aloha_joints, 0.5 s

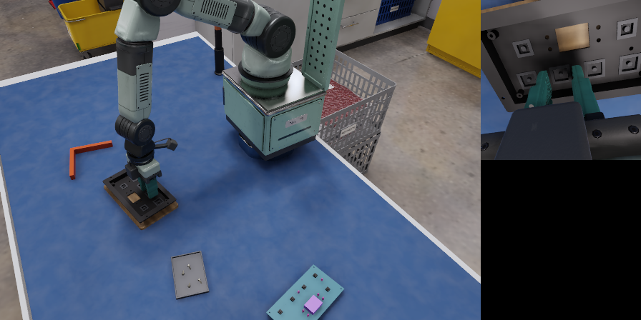R joints -5 54 4 112 -15 13 10, 430 33 794, 2 0 -100, 21 -98 0, 29. Camera 574 795 1602, -37 -62 -69, -86 51 0
[-0.086, 0.948, 0.072, 1.961, -0.257, 0.220, 0.171, 0.30]

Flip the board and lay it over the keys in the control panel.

[-0.069, 0.860, 0.094, 1.990, -0.249, 0.281, 0.161, 0.30]
